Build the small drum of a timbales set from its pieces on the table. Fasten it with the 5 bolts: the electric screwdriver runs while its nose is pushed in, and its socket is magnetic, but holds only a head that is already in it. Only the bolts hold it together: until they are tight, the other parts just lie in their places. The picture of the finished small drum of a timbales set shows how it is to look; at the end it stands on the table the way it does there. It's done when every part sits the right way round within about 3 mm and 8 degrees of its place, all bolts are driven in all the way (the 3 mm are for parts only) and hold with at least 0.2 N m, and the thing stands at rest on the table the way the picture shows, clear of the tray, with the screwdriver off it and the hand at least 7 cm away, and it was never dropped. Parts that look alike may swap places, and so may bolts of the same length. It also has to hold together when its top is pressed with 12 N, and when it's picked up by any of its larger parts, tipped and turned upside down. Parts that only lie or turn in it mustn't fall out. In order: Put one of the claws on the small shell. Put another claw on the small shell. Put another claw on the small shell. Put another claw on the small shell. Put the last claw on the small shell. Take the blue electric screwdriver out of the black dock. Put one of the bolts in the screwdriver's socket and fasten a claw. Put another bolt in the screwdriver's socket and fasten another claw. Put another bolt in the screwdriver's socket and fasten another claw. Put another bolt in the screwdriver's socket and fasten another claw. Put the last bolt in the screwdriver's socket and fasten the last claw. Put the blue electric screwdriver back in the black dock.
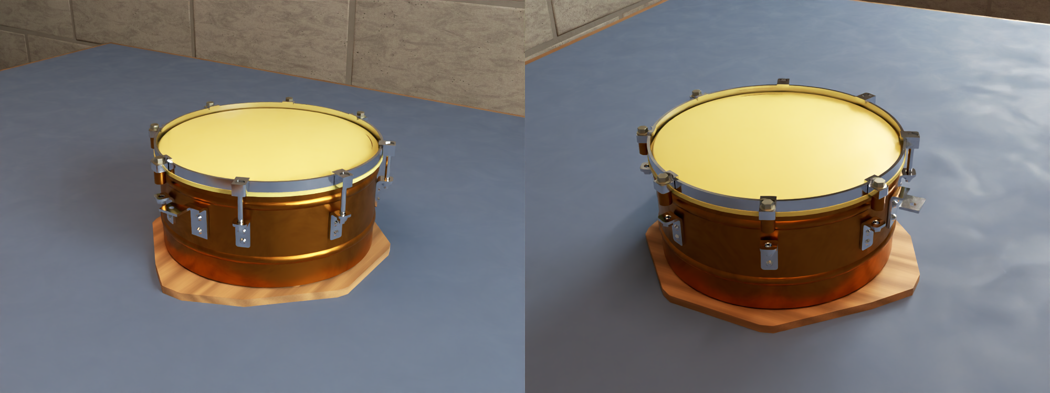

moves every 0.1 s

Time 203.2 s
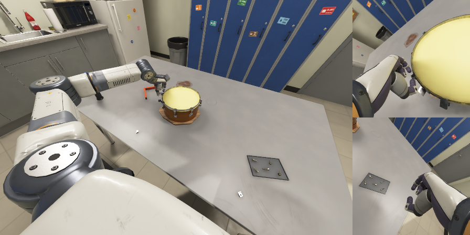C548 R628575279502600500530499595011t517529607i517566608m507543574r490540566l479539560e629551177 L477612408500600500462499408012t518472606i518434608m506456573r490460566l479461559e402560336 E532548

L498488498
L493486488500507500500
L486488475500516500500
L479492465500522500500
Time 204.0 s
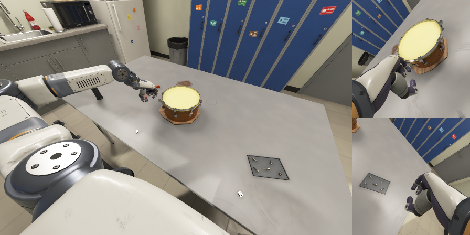C548 R627574279501600500530499595011t517529607i517566608m507543574r490540566l479539560e629550177 L462606383499600500421500439014t518473607i518433608m506456574r490460566l479461559e383551316 E532548

L473505455499524500500e479494461
Re500497500 L473509456499524500500
L474515458499523500500e486495466
Re499496499 L476523462500520500500
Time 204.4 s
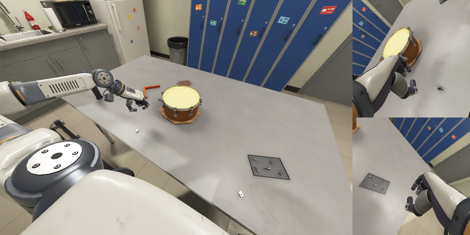C548 R628572279502600500530499595011t517529607i517566608m507543574r490540566l479539560e629550178 L451610365499600500405499469014t518473607i518433608m506456574r490460566l479461559e376546300 E532548

L480533466499518500500e492504479
L486539477499513499500
L492547486
L496544494499502500500
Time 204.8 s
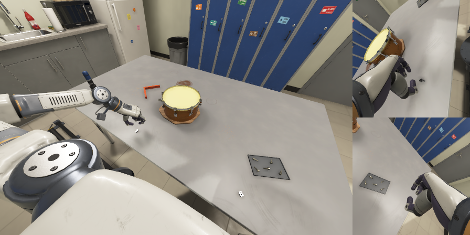C548 R628573279502600500530499595011t517529607i517566608m507543574r490540566l479539560e629550177 L446628356500600500401500483014t518473607i518433608m506456574r490460566l479461559e374548296 E532548

L499538497
L503528499
L505518500
L506509501
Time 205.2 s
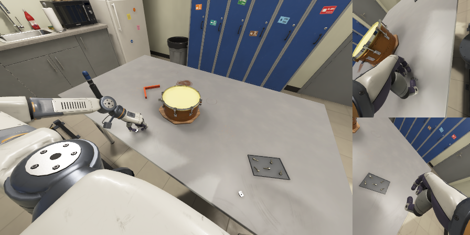C548 R628573279502600500530499595011t517529607i517566608m507543574r490540566l479539560e629550177 L447639355500600499401500484014t518473607i518433608m506456574r490460566l479461559e376550301 E532548

L506501501
L506497501
L506495500
L503496500
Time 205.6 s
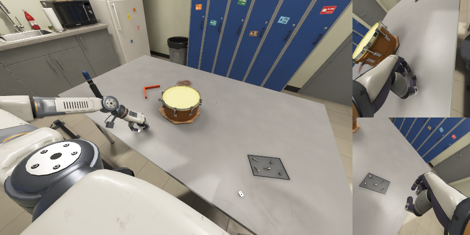C548 R628573279502600500530499595011t517529607i517566608m507543574r490540566l479539560e629550177 L449637356500600500401500484014t518473607i518433608m506456574r490460566l479461559e377550303 E532548

L500497500
L496498500
L492498500
L492499500
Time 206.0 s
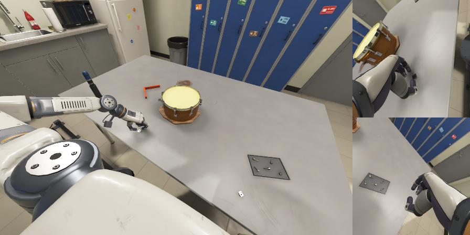C548 R628573279502600500530499595011t517529607i517566608m507543574r490540566l479539560e629550177 L447637356500600500401500484014t518473607i518433608m506456574r490460566l479461559e376549301 E532548

hold
hold
hold
hold
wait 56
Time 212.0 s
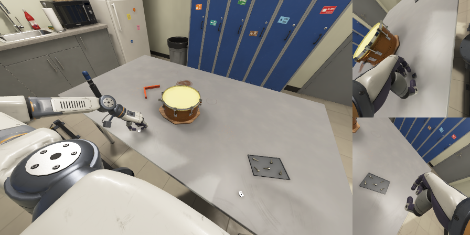C548 R628573279502600500530499595011t517529607i517566608m507543574r490540566l479539560e629550177 L447637356500600500401500484014t518473607i518433608m506456574r490460566l479461559e376549301 E532548

L500501500501502500500
L501504500501504500500
L501506500500505501500
L501507500500504501500
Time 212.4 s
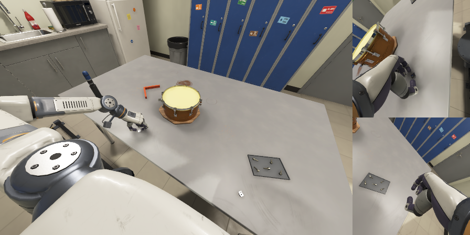C548 R628573279502600500530499595011t517529607i517566608m507543574r490540566l479539560e629550177 L447638356499600500401499490014t518473607i518433608m506456574r490460566l479461559e376550302 E532548

L500505500
L500502500
hold
Lt500495500i500505500
hold
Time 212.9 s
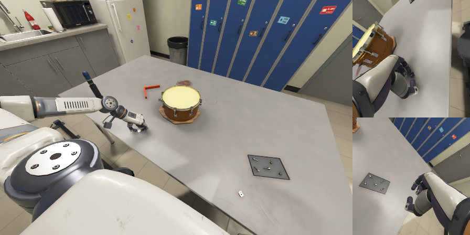C548 R628573279502600500530499595011t517529607i517566608m507543574r490540566l479539560e629550177 L447639356499600500400499490012t518472607i518434608m506456574r490460566l479461559e377550303 E532548

Li500506500
Lt500498500i501506500
Li501506500
Lt500498500i501506500
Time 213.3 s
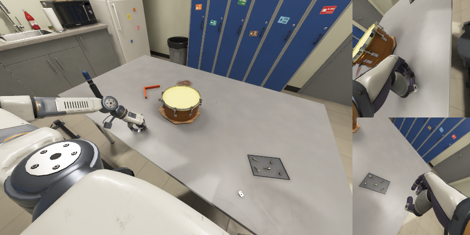C548 R628573279502600500530499595011t517529607i517566608m507543574r490540566l479539560e629550177 L447639356499600500400499490004t518468607i518442608m506456574r490460566l479461559e377550303 E532548

Lt500497500i501506500
Lt500500499i500501499
Lt500499498i500502497m500500499r500500499l500500499
Lm500500497r500500497l500500498
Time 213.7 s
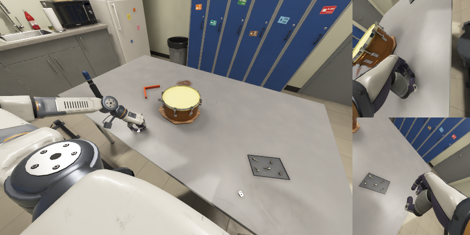C548 R628573279502600500530499595011t517529607i517566608m507543574r490540566l479539560e629550177 L447639356499600500400499490002t517468606i519444608m506456574r490460565l479461559e377550303 E532548

Lt500497499i500503499l500500497
Lm500500497r500500497
Lt500498500m500500497r500499498l500499498
L500501500r500499498
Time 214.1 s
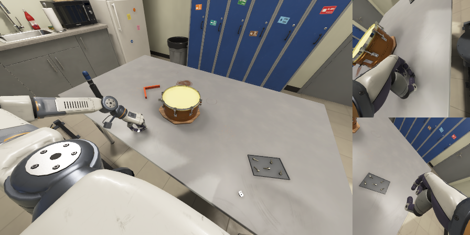C548 R628573279502600500530499595011t517529607i517566608m507543574r490540566l479539560e629550177 L447639356499600501400499490001t518466606i518444608m507456570r490459562l479460556e377550303 E532548

Li501504498
Lm500500499
hold
hold
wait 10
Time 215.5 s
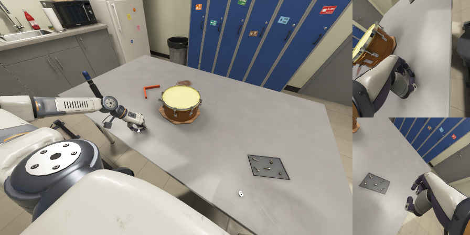C548 R628573279502600500530499595011t517529607i517566608m507543574r490540566l479539560e629550177 L447639356499600501400499490001t518466606i519444609m507456568r490459561l478460555e377550303 E532548

L500500500
L500494500
L501484500
L501470501
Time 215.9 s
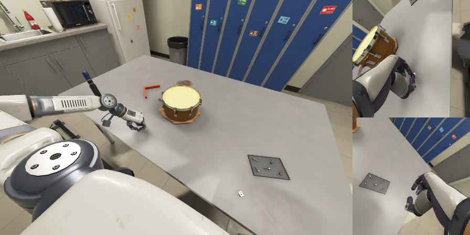C548 R628573279502600500530499595011t517529607i517566608m507543574r490540566l479539560e629550177 L447634355499600500400499490001t518467607i519444608m507456568r490459561l478460555e376550302 E532548

L502458503
L506453509500499500500
L510454517500497500500
L517461527499495500500
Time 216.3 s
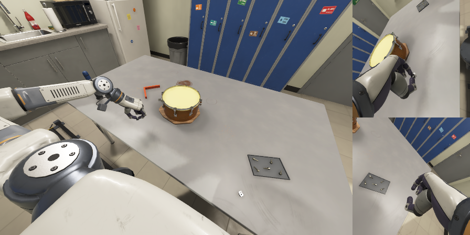C548 R628573279502600500530499595011t517529607i517566608m507543574r490540566l479539560e629550177 L450615361499600501401499487001t518467607i519444608m507456568r490459561l478460555e375548299 E532548

L522470535499494500500
L526478542500494500500
L527486544500493500500
L528490545500493500500
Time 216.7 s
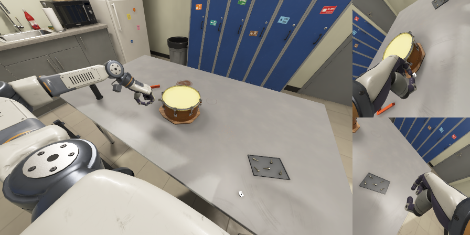C548 R628573279502600500530499595011t517529607i517566608m507543574r490540566l479539560e629550177 L461606379499600500403499477001t518467607i519444608m507456568r490459561l478460555e382552313 E532548

L528491546501493500500e527506539
L528494546501494500500
L529495547501494500500e533503537
Re500503501 L530498546501493500500
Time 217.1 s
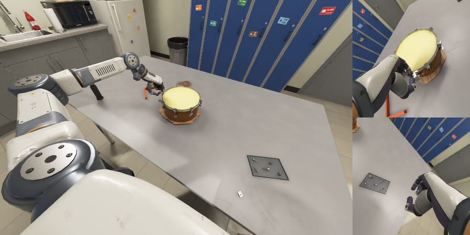C548 R628575279502600500530499595011t517529607i517566608m507543574r490540566l479539560e629551177 L474605399499600500405499469001t518467607i519444608m507456568r490459561l478460555e395556330 E532548

L531498545501493500500e538502532
Re500503501 L529500546501494500500
L527500546501494500500e543498528
L525504543501494501500
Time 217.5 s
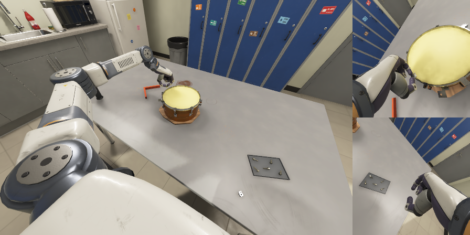C548 R628574279502600500530499595011t517529607i517566608m507543574r490540566l479539560e629551177 L486604418499600499408499460001t518467607i519444608m507456568r490459561l478460555e413557344 E532548

L522504537501494500500
L515510525501496500500t500498498
L509511515
L503510507
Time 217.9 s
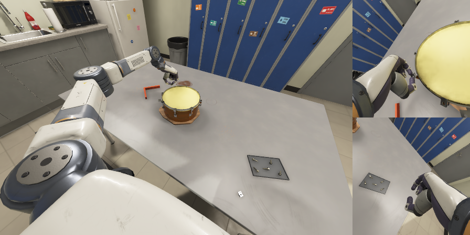C548 R628574279502600500530499595011t517529607i517566608m507543574r490540566l479539560e629550177 L492608427499600499410499456001t518466607i519444608m507456568r490459561l478460555e427558350 E532548

L501507502
L500505500
hold
L500502500
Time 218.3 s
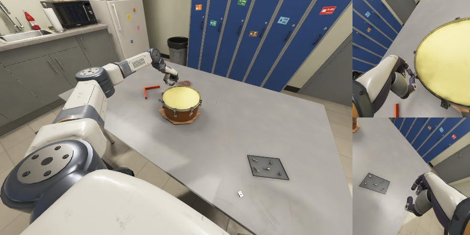C548 R628574279502600500530499595011t517529607i517566608m507543574r490540566l479539560e629550177 L493610428499600500410499456001t518466607i519444608m507456568r490459561l478460555e427559350 E532548

hold
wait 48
L500499499500501500500
L501498499500505500500
L502499498500506500500
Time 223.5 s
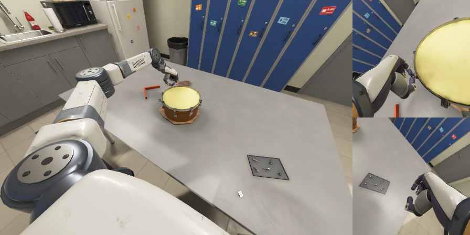C548 R628574279502600500530499595011t517529607i517566608m507543574r490540566l479539560e629550177 L493610427499600500409500458001t518466607i519444608m507456568r490459561l478460555e428559350 E532548

L502501498500504500500
L501502499
L500502499
L500501498
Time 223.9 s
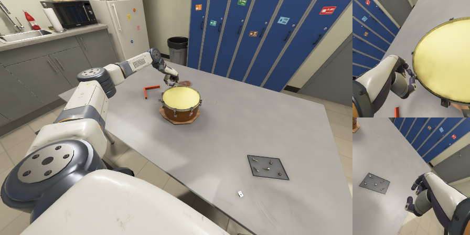C548 R628574279502600500530499595011t517529607i517566608m507543574r490540566l479539560e629550177 L493610427499600500408500462001t518466607i519444608m507456568r490459561l478460555e428560350 E532548

L500501499
hold
L501502500
L501503500
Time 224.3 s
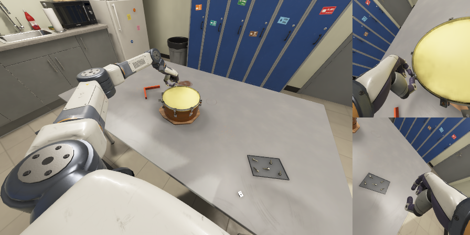C548 R628574279502600500530499595011t517529607i517566608m507543574r490540566l479539560e629550177 L493611427499600500408500461001t518466607i519444608m507456568r490459561l478460555e428560350 E532548

L500505500
L500505500t500499499
hold
L500501500
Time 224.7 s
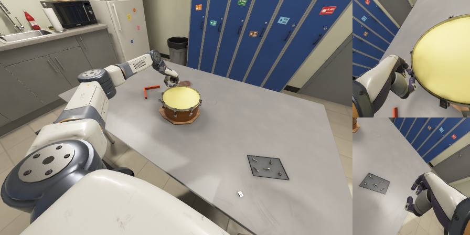C548 R628574279502600500530499595011t517529607i517566608m507543574r490540566l479539560e629550177 L493612427499600500408500461001t518466607i519444608m507456568r490459561l478460555e428561350 E532548

hold
hold
hold
hold
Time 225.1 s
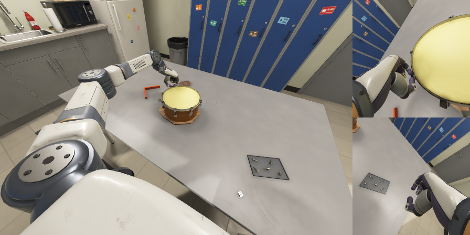C548 R628574279502600500530499595011t517529607i517566608m507543574r490540566l479539560e629550177 L493612427499600500408500461001t518466607i519444608m507456568r490459561l478460555e428561350 E532548

hold
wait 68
Li500503499
hold
hold
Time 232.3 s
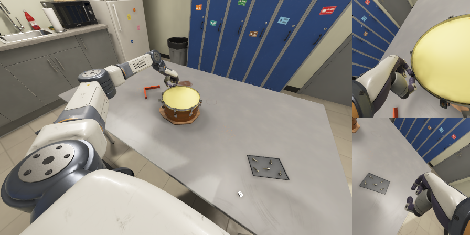C548 R628574279502600500530499595011t517529607i517566608m507543574r490540566l479539560e629550177 L493612427499600500408500461001t518466607i518444608m507456568r490459561l478460555e428561350 E532548

L500501500
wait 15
Lt499498498
hold
hold
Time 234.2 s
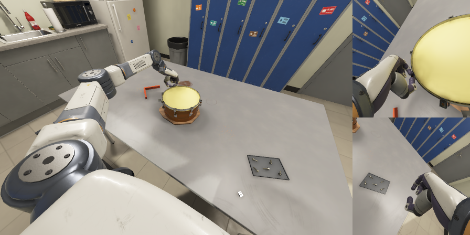C548 R628574279502600500530499595011t517529607i517566608m507543574r490540566l479539560e629550177 L493612427499600500408500461001t517466607i518444609m507456568r490459561l478460555e428561350 E532548

hold
hold
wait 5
Lt500499499
hold
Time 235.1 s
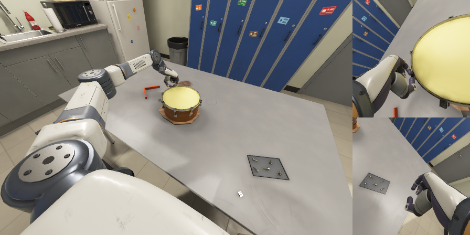C548 R628574279502600500530499595011t517529607i517566608m507543574r490540566l479539560e629550177 L493612427499600500408500461001t517466606i518444609m507456568r490459561l478460555e428561350 E532548

hold
hold
Li501502499
Lt500499500i500501500
Lt500502500i500498500
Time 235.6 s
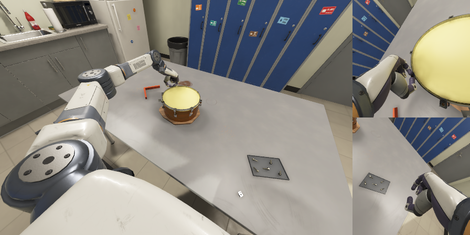C548 R628574279502600500530499595011t517529607i517566608m507543574r490540566l479539560e629550177 L493612427499600500408500461001t518466607i519444608m507456568r490459561l478460555e428561350 E532548

Lt500504500i499496500
Lt500506501i499490500m500500501r500500501
Lt500503500m500500502r500500502l500500502
Li500496500m500500504l500501503
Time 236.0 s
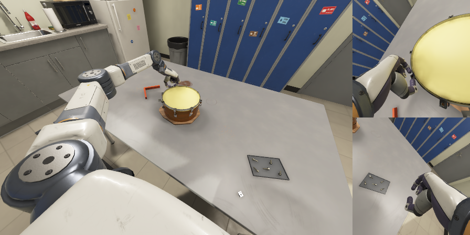C548 R628574279502600500530499595011t517529607i517566608m507543574r490540566l479539560e629550177 L493613427499600500408499461011t518472607i518435608m507456569r490459562l478460556e428561350 E532548

Li500499499m500500504r500500502
L500499500m500500503r500500502l501501502
L500498500m500500502r500500502
L500495500t499502500i499498500l500500501
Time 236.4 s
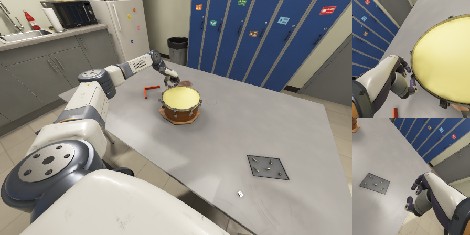C548 R628574279502600500530499595011t517529607i517566608m507543574r490540566l479539560e629550177 L493612427499600500408500461011t518471607i518435607m507457573r490459564l479461559e428561350 E532548

L500491500r500501501l500500501
L502488496t500502500r500501501
L507485486
L512484475e483489495
